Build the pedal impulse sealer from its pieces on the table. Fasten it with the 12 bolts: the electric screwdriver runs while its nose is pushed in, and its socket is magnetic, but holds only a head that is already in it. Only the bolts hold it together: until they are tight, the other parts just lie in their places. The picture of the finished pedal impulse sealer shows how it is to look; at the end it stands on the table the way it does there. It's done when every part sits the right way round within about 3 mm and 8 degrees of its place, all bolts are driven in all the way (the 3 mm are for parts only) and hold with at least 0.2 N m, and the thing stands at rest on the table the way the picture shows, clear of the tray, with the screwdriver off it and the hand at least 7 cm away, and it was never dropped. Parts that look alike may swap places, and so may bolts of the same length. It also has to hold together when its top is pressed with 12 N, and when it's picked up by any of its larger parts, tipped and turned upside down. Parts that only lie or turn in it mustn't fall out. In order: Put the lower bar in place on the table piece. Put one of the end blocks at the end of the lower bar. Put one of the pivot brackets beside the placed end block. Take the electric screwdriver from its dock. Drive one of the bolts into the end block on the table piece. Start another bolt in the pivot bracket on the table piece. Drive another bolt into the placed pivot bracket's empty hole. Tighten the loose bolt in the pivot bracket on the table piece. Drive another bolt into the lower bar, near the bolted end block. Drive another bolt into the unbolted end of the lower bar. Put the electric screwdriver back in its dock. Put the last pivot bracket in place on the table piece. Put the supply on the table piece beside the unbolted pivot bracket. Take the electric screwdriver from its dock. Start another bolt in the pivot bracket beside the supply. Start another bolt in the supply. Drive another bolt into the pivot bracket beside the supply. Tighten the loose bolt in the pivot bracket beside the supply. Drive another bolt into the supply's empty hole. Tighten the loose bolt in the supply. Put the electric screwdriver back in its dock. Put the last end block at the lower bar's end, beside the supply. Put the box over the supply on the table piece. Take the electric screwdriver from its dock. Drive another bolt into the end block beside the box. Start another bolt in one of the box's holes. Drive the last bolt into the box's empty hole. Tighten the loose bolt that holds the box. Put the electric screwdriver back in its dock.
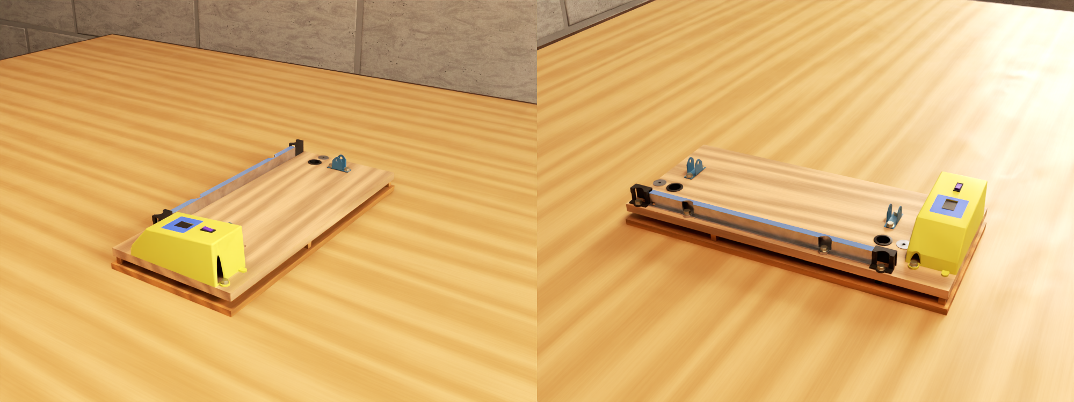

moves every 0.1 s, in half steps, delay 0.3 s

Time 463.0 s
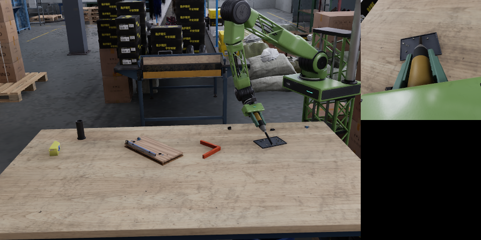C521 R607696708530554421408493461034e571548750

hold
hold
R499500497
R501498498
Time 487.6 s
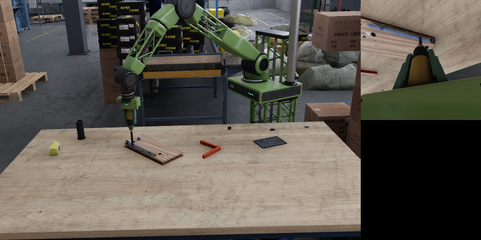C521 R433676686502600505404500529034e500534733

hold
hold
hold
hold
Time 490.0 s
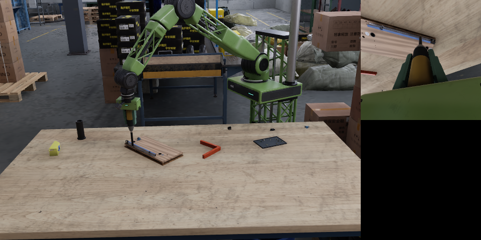C521 R433677686502600505404501529034e500534733

R499500497
R498500499
R500498500
R500498500
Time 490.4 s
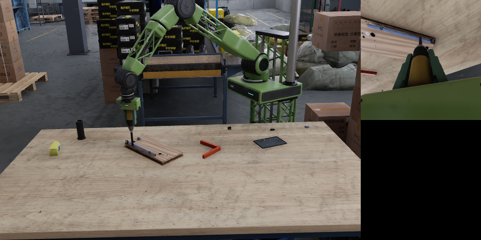C521 R433676686502600505404501529034e500534733

R500498500
hold
hold
hold
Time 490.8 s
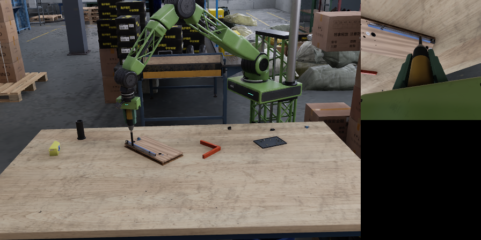C521 R433676686502600505404501529034e500534733

hold
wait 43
R498498499
R497498498501500498500
R495498494502500497500
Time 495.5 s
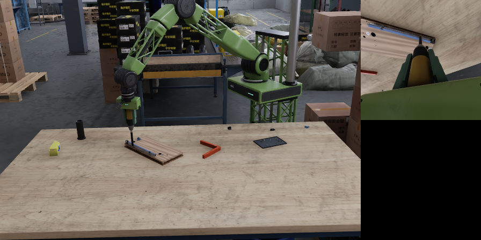C521 R433676686502600505404501529034e500534733

R493498493505500496500
R491498492507500493500
R488498489508500491500
R486500488510500490500
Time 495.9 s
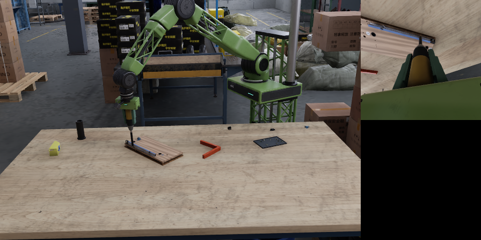C521 R432676685505600507404503529034e499536732

R487498487511500491500
R488500489511500491500
R490500490508500491500
R491500492510500490500
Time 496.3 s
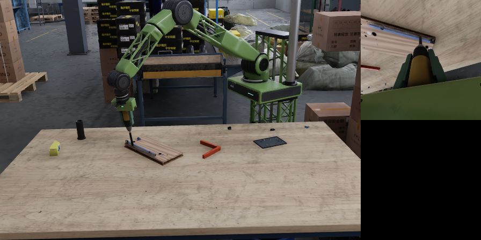C521 R430676683513598514405508529034e496545728

R491500492508500491500
R491502492510500492500
R490500493508500491500
R490502493508500491500
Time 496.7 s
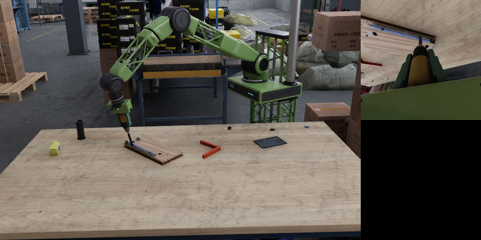C521 R427676681519596521405513530034e492553725

R490502493507500493500
R491502492507500493500
R493500493506500495500
R495498494505500496500
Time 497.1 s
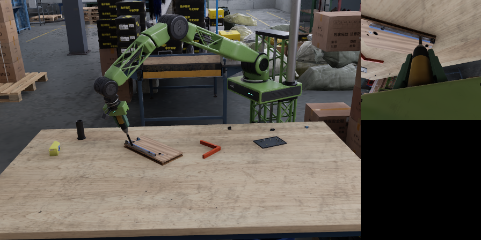C521 R425677680526593527407517531034e489562722

R496494495504500498500
R496492495
R498488499499500502500
R502482501
